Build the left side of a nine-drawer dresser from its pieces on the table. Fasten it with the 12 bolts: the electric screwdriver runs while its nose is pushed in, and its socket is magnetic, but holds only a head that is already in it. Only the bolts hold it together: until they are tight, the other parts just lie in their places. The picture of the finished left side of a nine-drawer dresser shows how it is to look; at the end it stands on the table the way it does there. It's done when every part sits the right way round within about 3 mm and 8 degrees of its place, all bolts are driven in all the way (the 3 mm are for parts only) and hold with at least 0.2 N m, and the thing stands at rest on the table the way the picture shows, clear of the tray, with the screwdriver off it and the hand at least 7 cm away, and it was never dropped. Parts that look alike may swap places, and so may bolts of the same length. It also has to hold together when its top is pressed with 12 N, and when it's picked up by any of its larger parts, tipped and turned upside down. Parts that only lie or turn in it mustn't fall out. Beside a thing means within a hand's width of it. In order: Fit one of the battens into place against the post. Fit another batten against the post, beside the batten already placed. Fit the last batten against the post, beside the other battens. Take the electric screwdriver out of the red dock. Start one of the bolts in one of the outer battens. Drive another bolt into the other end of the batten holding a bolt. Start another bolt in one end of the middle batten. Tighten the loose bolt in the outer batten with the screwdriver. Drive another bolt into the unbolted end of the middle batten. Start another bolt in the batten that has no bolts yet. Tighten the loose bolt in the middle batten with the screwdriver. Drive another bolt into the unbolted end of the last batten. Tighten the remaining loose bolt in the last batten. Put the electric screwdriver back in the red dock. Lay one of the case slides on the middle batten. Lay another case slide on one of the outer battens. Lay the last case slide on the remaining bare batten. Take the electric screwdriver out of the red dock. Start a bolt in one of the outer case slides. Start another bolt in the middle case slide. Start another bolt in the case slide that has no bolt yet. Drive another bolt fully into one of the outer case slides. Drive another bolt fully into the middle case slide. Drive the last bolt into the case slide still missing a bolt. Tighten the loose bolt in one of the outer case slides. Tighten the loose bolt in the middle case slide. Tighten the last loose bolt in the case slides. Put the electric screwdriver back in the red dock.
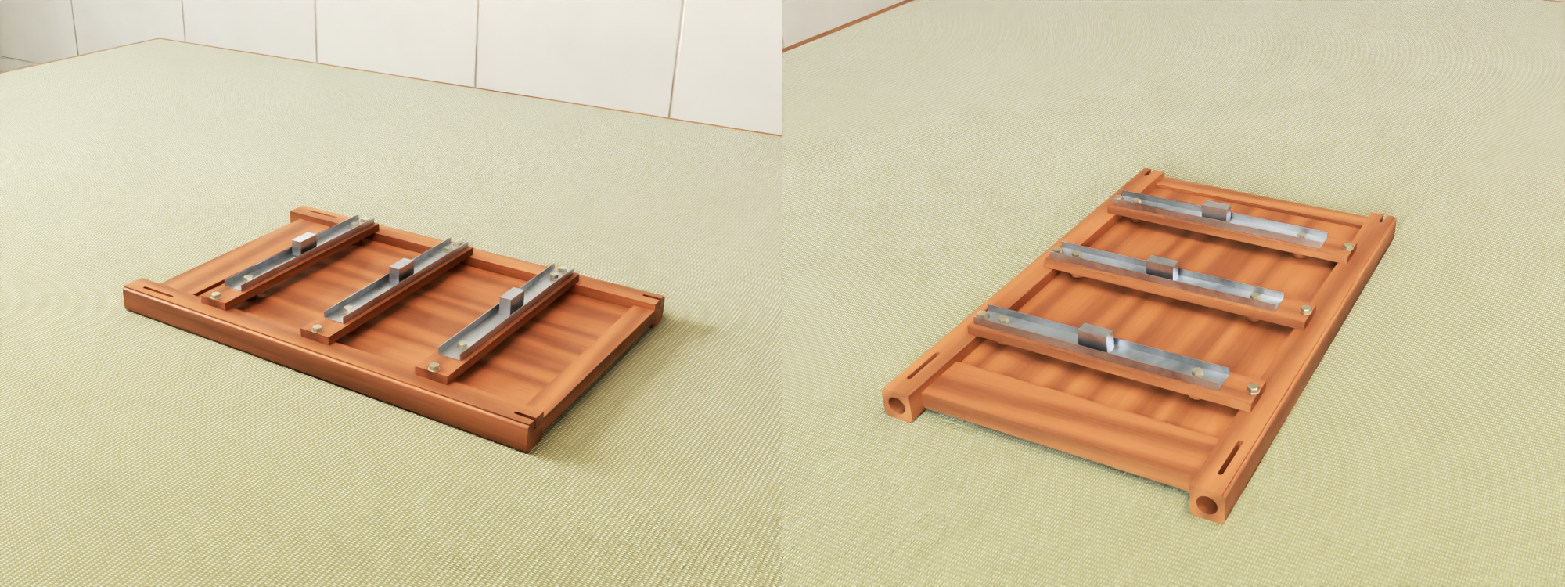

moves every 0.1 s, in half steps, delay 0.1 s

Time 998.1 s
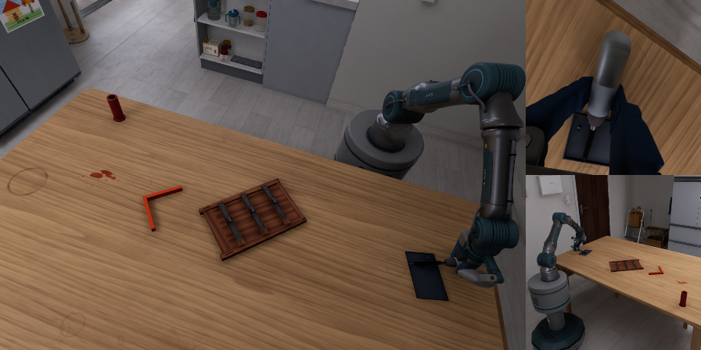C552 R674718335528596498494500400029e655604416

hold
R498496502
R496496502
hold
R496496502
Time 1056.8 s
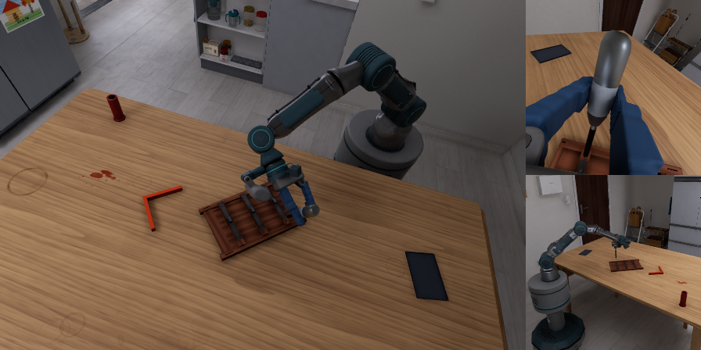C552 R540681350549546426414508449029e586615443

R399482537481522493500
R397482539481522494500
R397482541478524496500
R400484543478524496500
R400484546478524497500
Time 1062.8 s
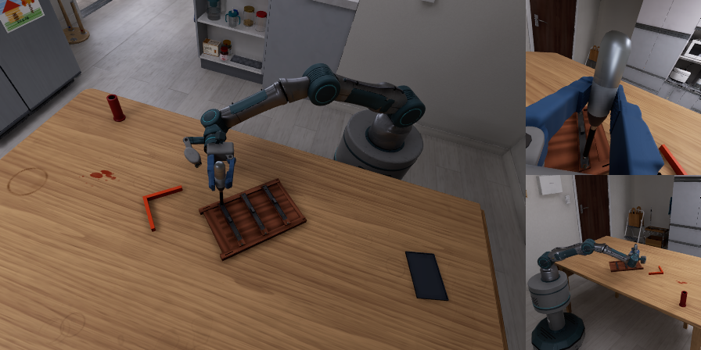C552 R479681375510505401400501490029e560645461

R504496502
R504496502
R504498502
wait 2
R504498502
hold
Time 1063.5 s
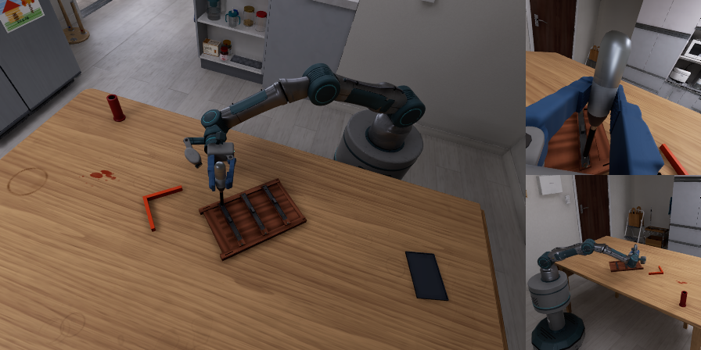C552 R479681375510505401400501490029e560645461

hold
hold
hold
hold
hold
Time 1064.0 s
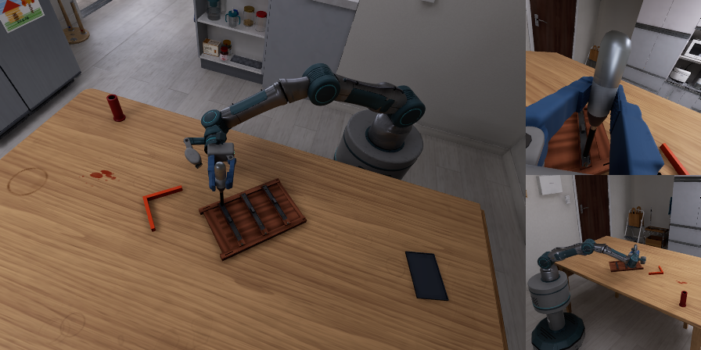C552 R479682375510505401400501490029e560645461

hold
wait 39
R502496500
hold
R502498500
R502500502
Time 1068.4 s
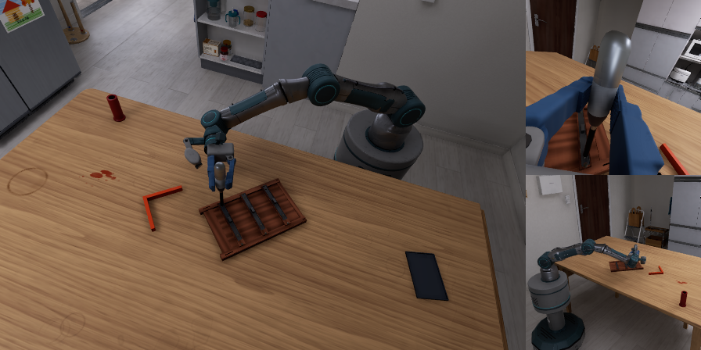C552 R479682375510505401400501490029e560646461

hold
R504500502
hold
hold
hold
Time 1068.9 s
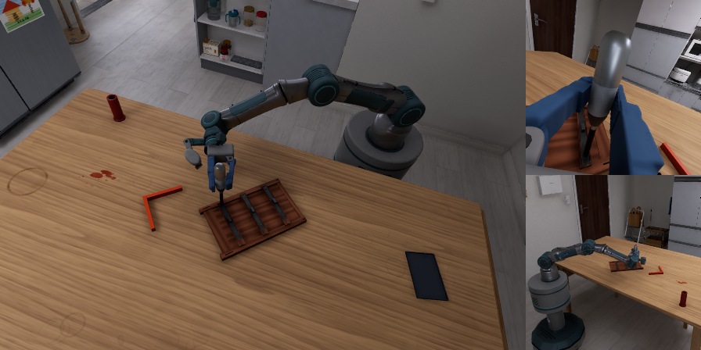C552 R479683375510505401400501490029e560646461

hold
hold
R504498502
hold
R504500500
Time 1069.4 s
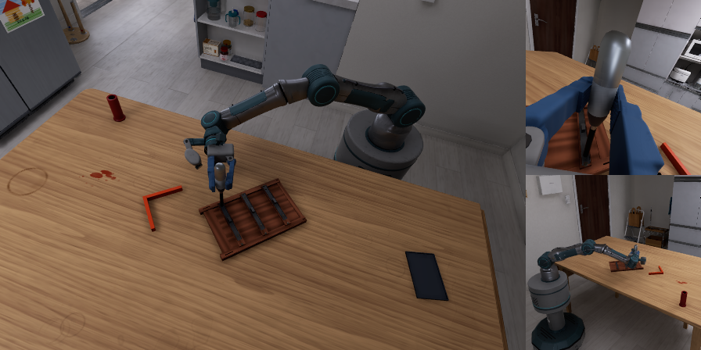C552 R479683375510505401400501490029e560646461

hold
hold
hold
hold
hold
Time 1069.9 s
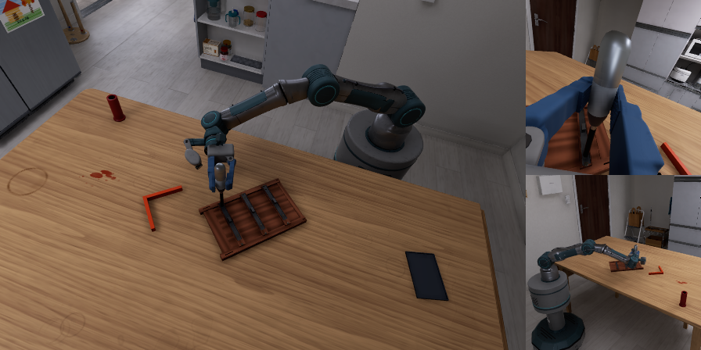C552 R479683375510505401400502490029e560646461

hold
hold
hold
hold
hold
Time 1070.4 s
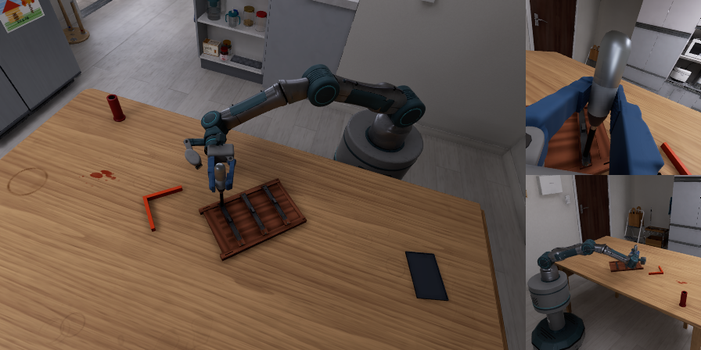C552 R479683375510505401400502490029e560646461

hold
hold
hold
hold
hold
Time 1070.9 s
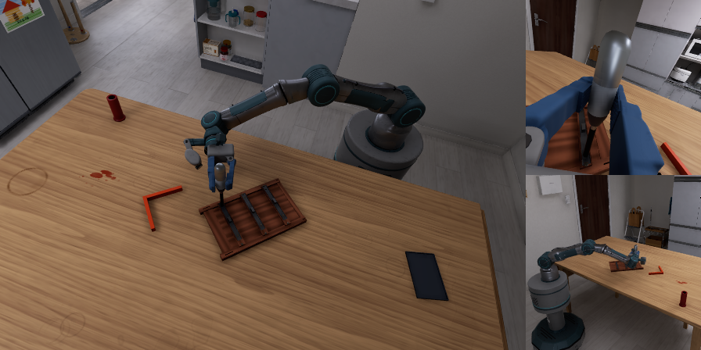C552 R479683375510505401400502490029e560646461

hold
hold
hold
hold
hold
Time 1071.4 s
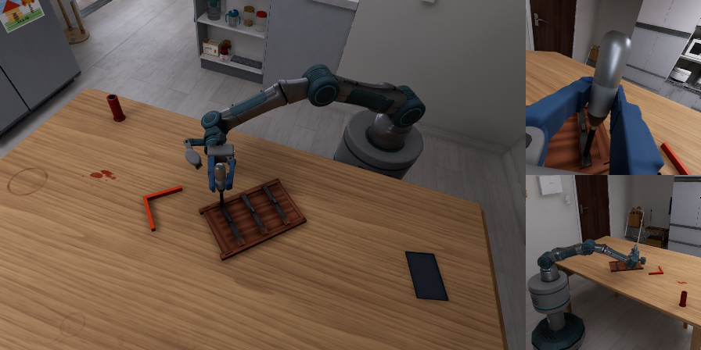C552 R479683375510505401400502490029e560646461

hold
hold
hold
hold
hold
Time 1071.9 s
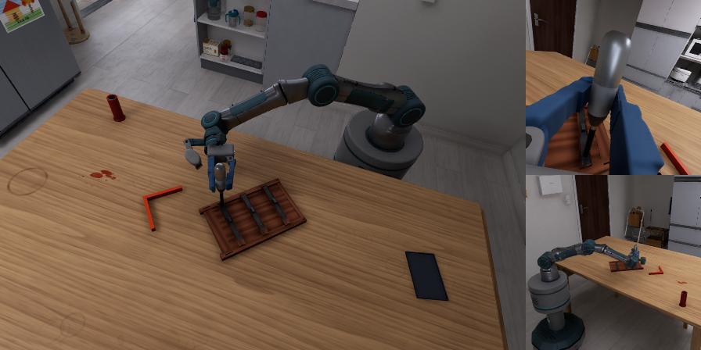C552 R479683375510505401400502490029e560646461

hold
hold
hold
hold
hold
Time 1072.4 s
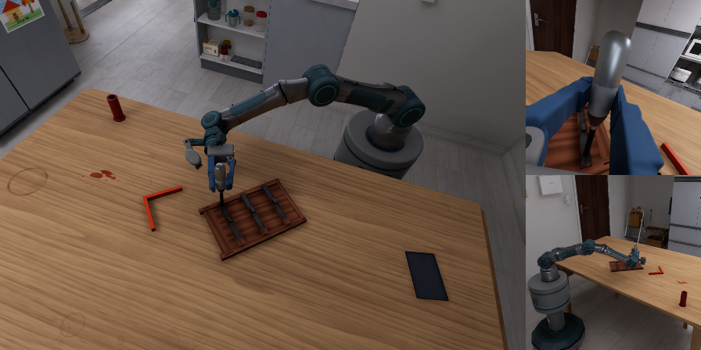C552 R479683375510505401400502490029e560646461

hold
hold
hold
hold
hold
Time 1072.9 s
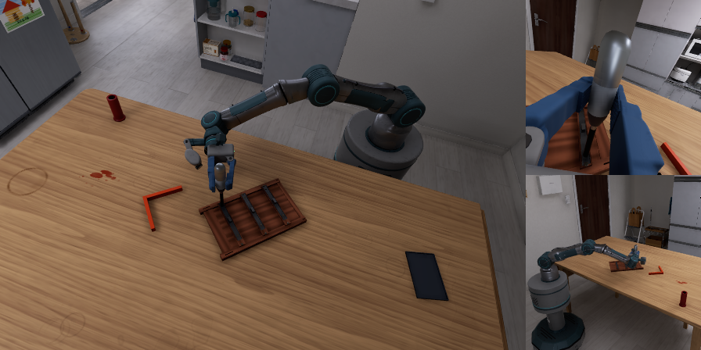C552 R479683375510505401400502490029e560646461

hold
hold
hold
hold
hold
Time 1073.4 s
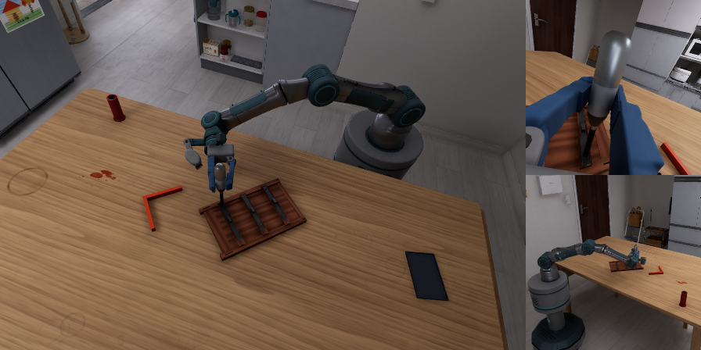C552 R479683375510505401400502490029e560646461

hold
R504500502
R504502502
R504504500
R502504500
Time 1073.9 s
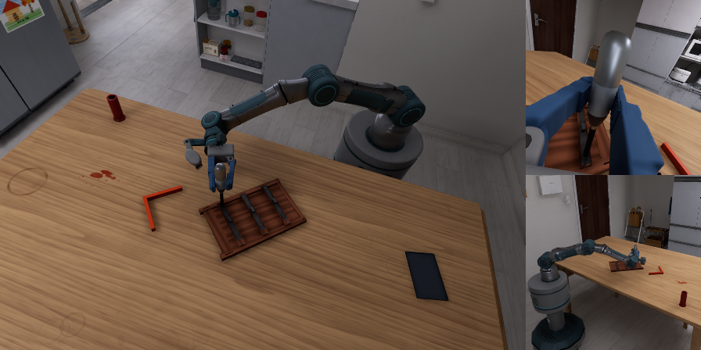C552 R479683375510505401400501490029e560646461

hold
R504504500
hold
hold
hold
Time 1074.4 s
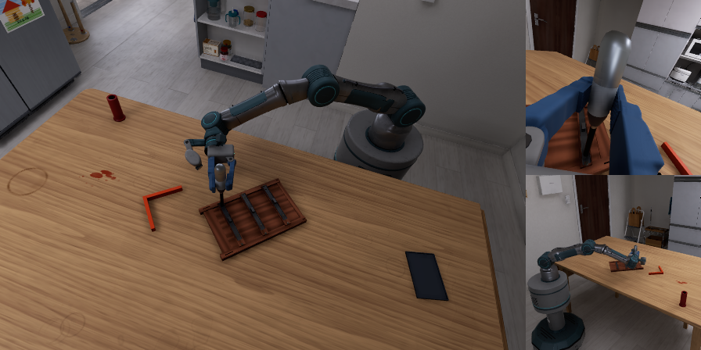C552 R479683375510505401400501490029e560647461

R504502502498500500500
hold
R504504500
hold
hold
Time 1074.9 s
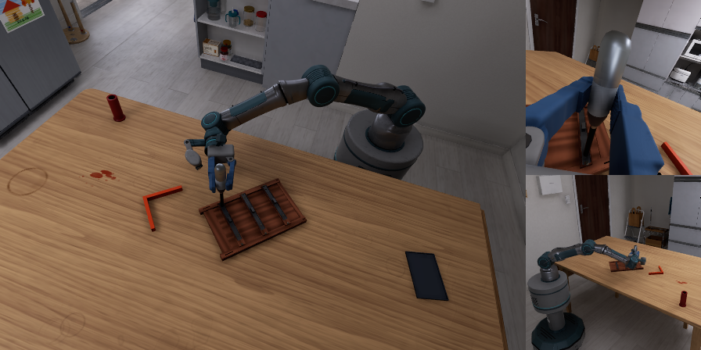C552 R479684375510505401400501490029e560647461

hold
hold
R504498500
hold
R504498498
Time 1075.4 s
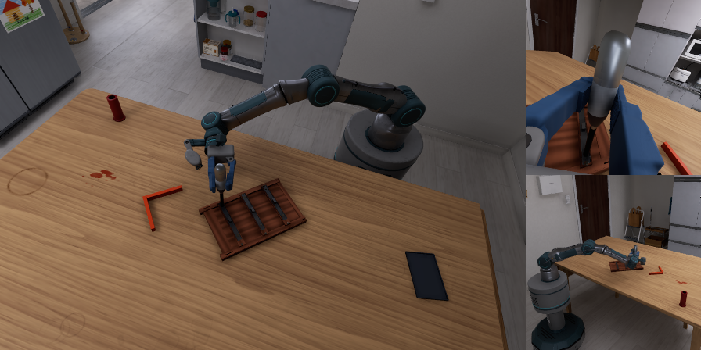C552 R479683375510505401400501490029e560647461

hold
hold
hold
hold
hold
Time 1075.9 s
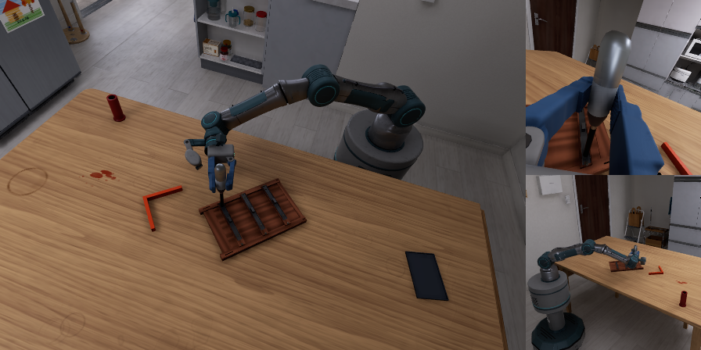C552 R479683375510505401400501490029e560646461

hold
hold
hold
hold
hold
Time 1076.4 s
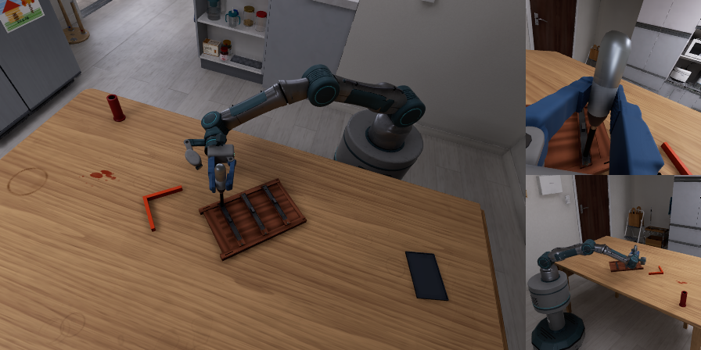C552 R479683375510505401400501490029e560646461

hold
hold
hold
hold
hold
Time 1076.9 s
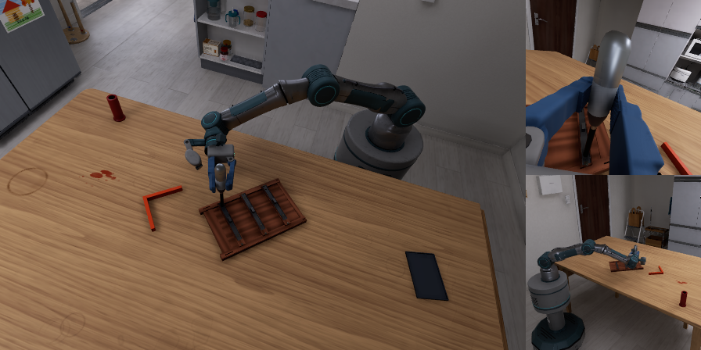C552 R479683375510505401400501490029e560646461

hold
hold
hold
hold
hold
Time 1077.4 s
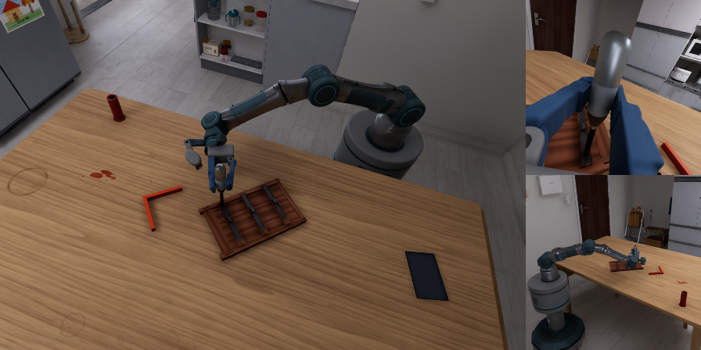C552 R479683375510505401400501490029e560646461

hold
hold
hold
hold
hold
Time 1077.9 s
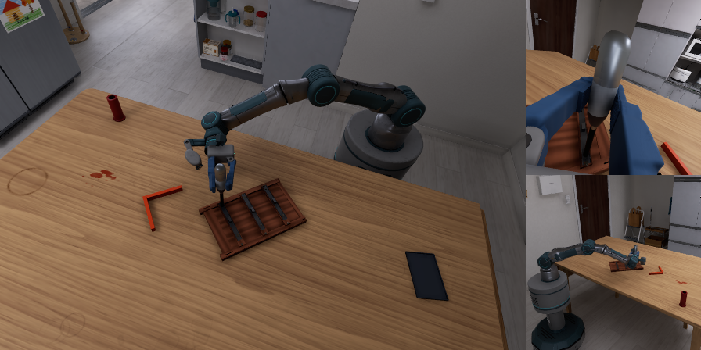C552 R479683375510505401400501490029e560646461

hold
hold
hold
hold
hold
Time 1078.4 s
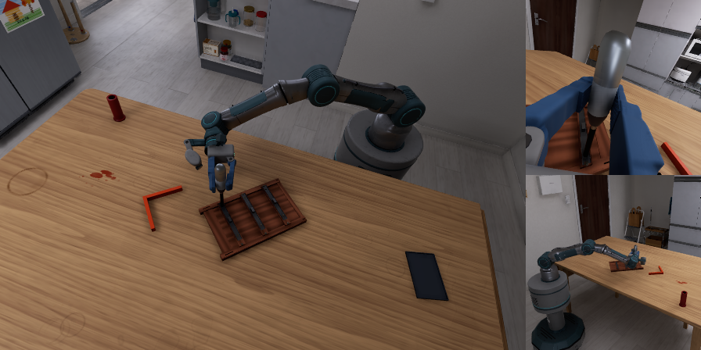C552 R479683375510505401400501490029e560646461

hold
hold
hold
hold
hold
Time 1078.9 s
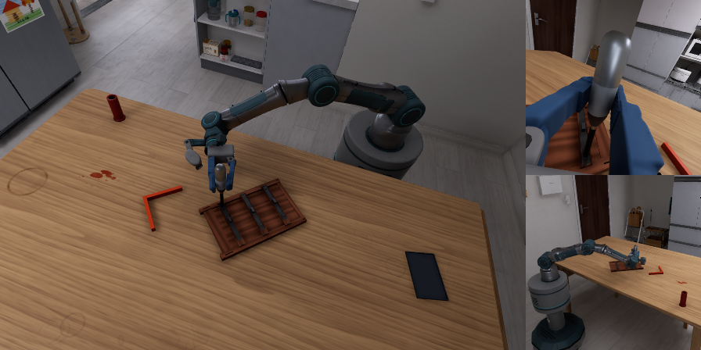C552 R479683375510505401400501490029e560646461

hold
hold
hold
R504500500
R504502500
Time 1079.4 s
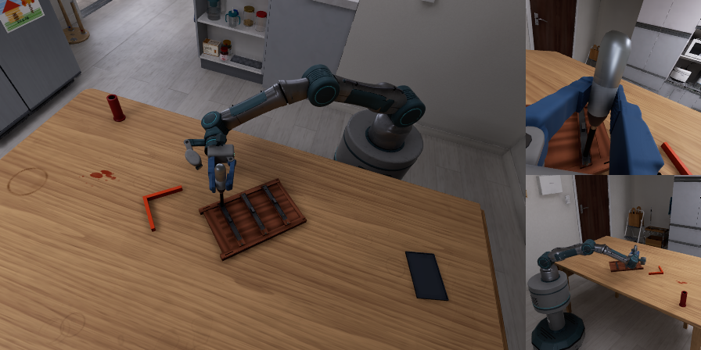C552 R479683375510505401400501490029e560646461

R504504502
R502504502
R502504500
hold
hold
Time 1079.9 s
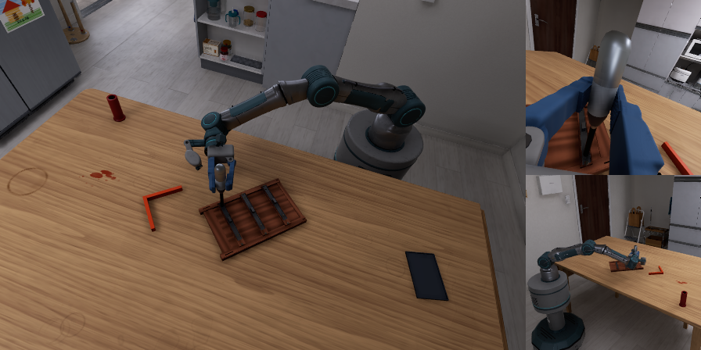C552 R479684375510505401401502490029e560647461

hold
hold
hold
R504502500
hold
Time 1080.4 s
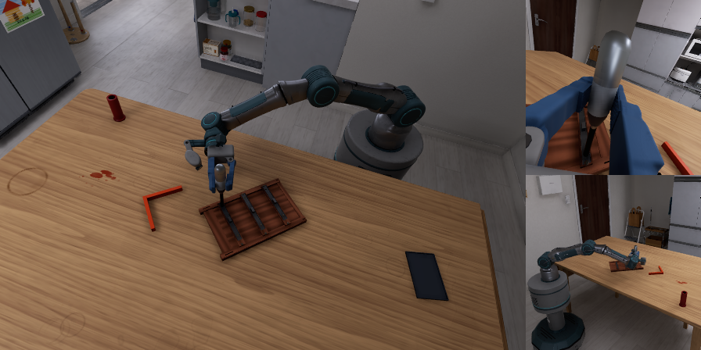C552 R479684375510505401400502490029e560647461

R504502502
hold
R502502500
R502502500
hold
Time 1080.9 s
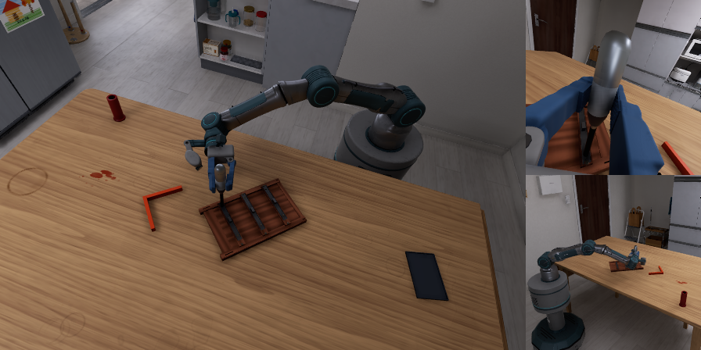C552 R479684375510505401401502490029e559647461

R504502502
hold
hold
R502504500
hold
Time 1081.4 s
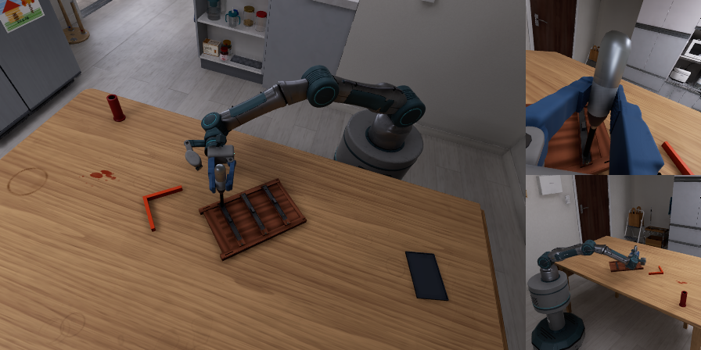C552 R479684375510504401400501490029e559647461

hold
hold
hold
hold
hold
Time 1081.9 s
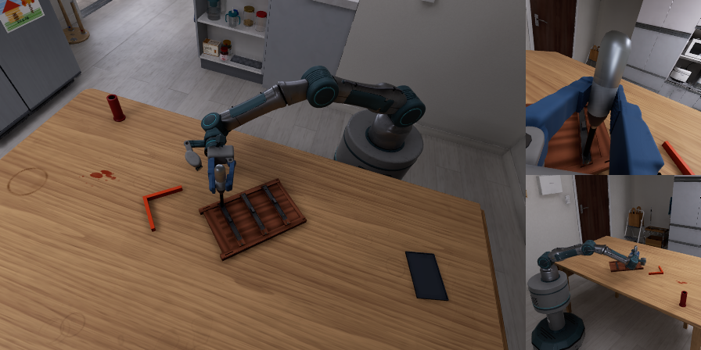C552 R479685375510504401401502490029e559648461

hold
hold
hold
hold
R504496502
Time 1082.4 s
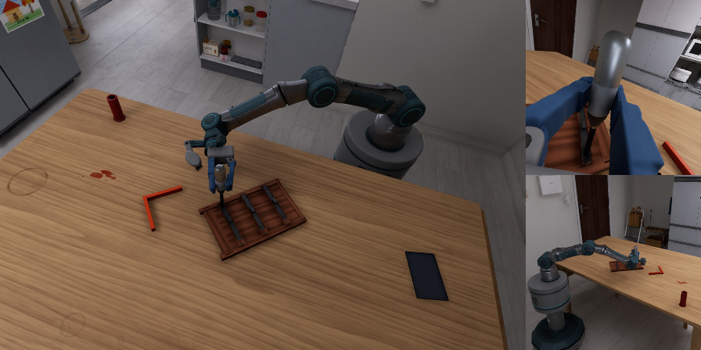C552 R479685375510504401401502490029e559648461

R504494502
hold
hold
hold
hold
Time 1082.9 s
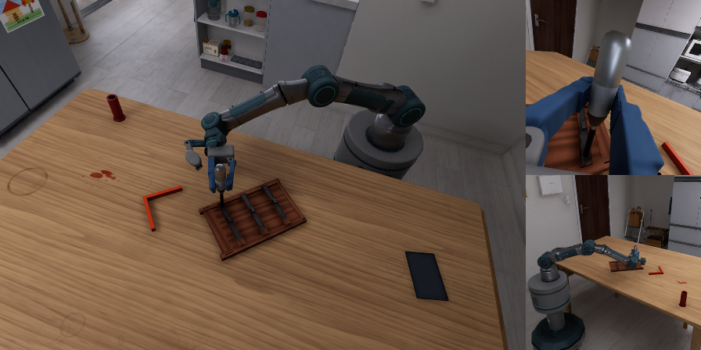C552 R479684375510504401400501490029e560647461

hold
hold
hold
hold
hold
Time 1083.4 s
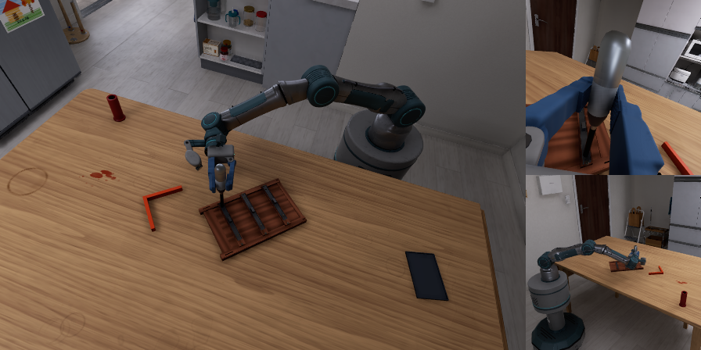C552 R479684375510504401400501490029e560647461

hold
hold
hold
hold
hold
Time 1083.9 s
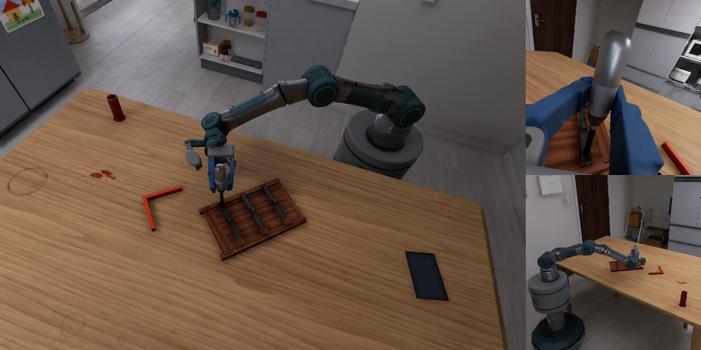C552 R479684375510504401400501490029e560647461

hold
hold
hold
hold
hold
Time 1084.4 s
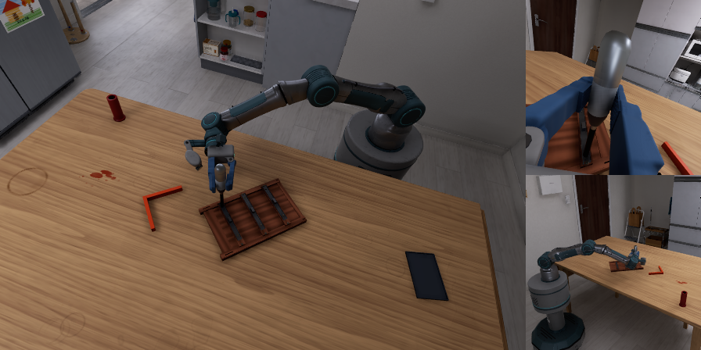C552 R479684375510504401400501490029e560647461

hold
hold
hold
hold
hold
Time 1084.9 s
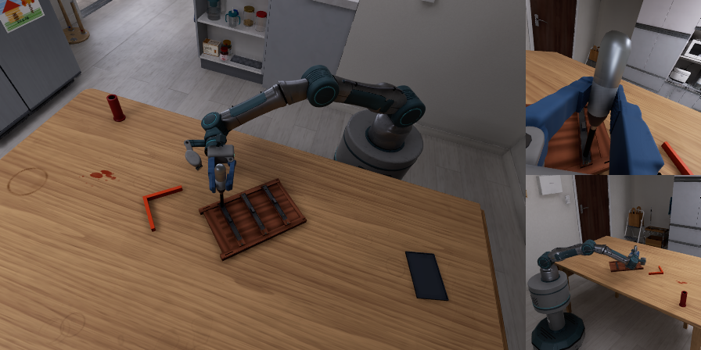C552 R479684375510504401400501490029e560647461

hold
hold
hold
hold
hold
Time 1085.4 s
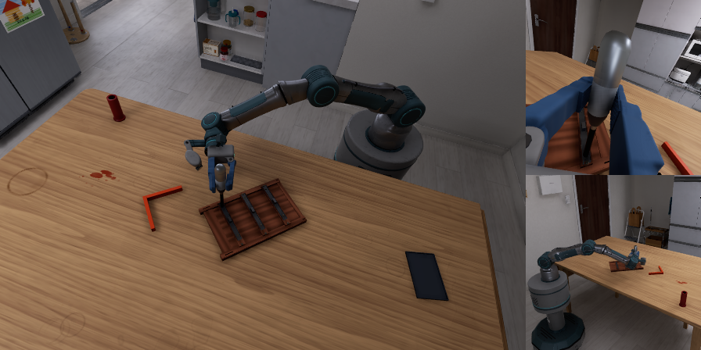C552 R479684375510504401400501490029e560647461

hold
hold
hold
hold
hold
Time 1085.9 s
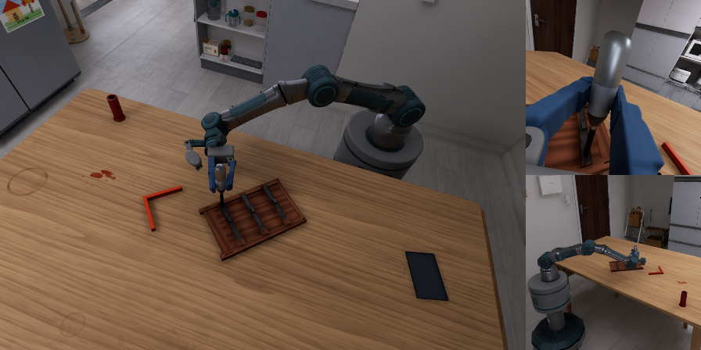C552 R479684375510504401400501490029e560647461

hold
hold
hold
hold
hold
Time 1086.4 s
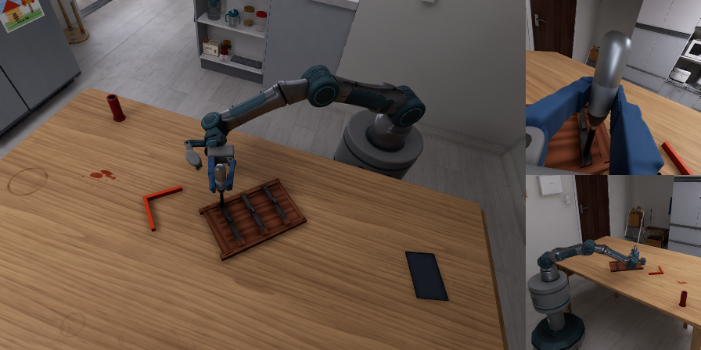C552 R479684375510504401400501490029e560647461

hold
hold
hold
hold
hold
